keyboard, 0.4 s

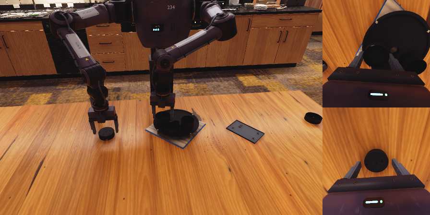R -266 628 757, 0 100 0, 100 0 9, 92. L 1 594 819, 0 100 0, 99 0 -15, 72. Base. Camera 1420, -1 55 83, 100 1 0

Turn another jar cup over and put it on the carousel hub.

R> d1 f14 w1 x40 L> f15 x10
